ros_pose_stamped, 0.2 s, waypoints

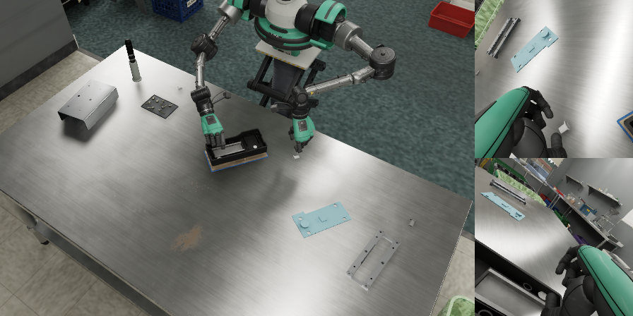R 668 76 101, 18 31 -93, 55 75 36, 19, tips 16 24 106, 17 71 107, 6 44 73, -10 41 64, -21 39 59. L 486 306 93, -15 -23 -96, -59 -76 27, 14, tips 17 -27 106, 17 -67 108, 7 -44 74, -10 -40 66, -21 -39 60. Base. Camera 1525 736 1349, -52 -36 -77, -56 83 -1
right_pose: {position: {x: 0.6676, y: 0.0758, z: 0.1008}, orientation: {x: 0.303, y: 0.936, z: 0.177, w: 0.041}}
right_gripper: {position: 0.0187}
right_thumb: {thumb_x: 0.0163, thumb_y: 0.0236, thumb_z: 0.1062}
right_index: {index_x: 0.0169, index_y: 0.0710, index_z: 0.1067}
right_middle: {middle_x: 0.0062, middle_y: 0.0435, middle_z: 0.0728}
right_ring: {ring_x: -0.0100, ring_y: 0.0407, ring_z: 0.0644}
right_little: {little_x: -0.0210, little_y: 0.0394, little_z: 0.0586}
left_pose: {position: {x: 0.4860, y: 0.3061, z: 0.0925}, orientation: {x: 0.937, y: -0.322, z: -0.032, w: 0.134}}
left_gripper: {position: 0.0139}
left_thumb: {thumb_x: 0.0171, thumb_y: -0.0266, thumb_z: 0.1060}
left_index: {index_x: 0.0172, index_y: -0.0673, index_z: 0.1077}
left_middle: {middle_x: 0.0066, middle_y: -0.0437, middle_z: 0.0740}
left_ring: {ring_x: -0.0098, ring_y: -0.0399, ring_z: 0.0662}
left_little: {little_x: -0.0209, little_y: -0.0394, little_z: 0.0595}
base: {forward: 0.0000, left: 0.0000, turn_left: 0.000}

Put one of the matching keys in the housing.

right_pose: {position: {x: 0.6673, y: 0.0760, z: 0.0998}, orientation: {x: 0.303, y: 0.935, z: 0.177, w: 0.040}}
right_gripper: {position: 0.0000}
right_thumb: {thumb_x: 0.0184, thumb_y: 0.0410, thumb_z: 0.1000}
right_index: {index_x: 0.0200, index_y: 0.0547, index_z: 0.1001}
right_middle: {middle_x: 0.0063, middle_y: 0.0435, middle_z: 0.0699}
right_ring: {ring_x: -0.0100, ring_y: 0.0407, ring_z: 0.0614}
right_little: {little_x: -0.0205, little_y: 0.0393, little_z: 0.0558}
left_pose: {position: {x: 0.4754, y: 0.3192, z: 0.0733}, orientation: {x: 0.942, y: -0.334, z: -0.003, w: 0.037}}
left_gripper: {position: 0.0142}
left_thumb: {thumb_x: 0.0169, thumb_y: -0.0262, thumb_z: 0.1061}
left_index: {index_x: 0.0165, index_y: -0.0675, index_z: 0.1076}
left_middle: {middle_x: 0.0066, middle_y: -0.0437, middle_z: 0.0741}
left_ring: {ring_x: -0.0098, ring_y: -0.0400, ring_z: 0.0654}
left_little: {little_x: -0.0215, little_y: -0.0395, little_z: 0.0589}
base: {forward: -0.0001, left: 0.0000, turn_left: 0.000}
